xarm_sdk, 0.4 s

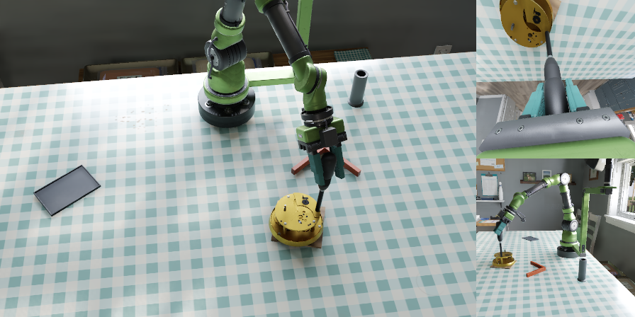R 460 186 978, 56 16 -82, -28 96 0, 39. Camera 1229 -98 1974, -64 7 -76, 11 99 0
arm.set_servo_cartesian([459.7, 186.4, 978.1, -179.9, 35.3, -163.5])
arm.set_gripper_position(353)

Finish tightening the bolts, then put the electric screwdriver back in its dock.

arm.set_servo_cartesian([459.7, 186.3, 974.5, -179.9, 35.2, -163.6])
arm.set_gripper_position(264)
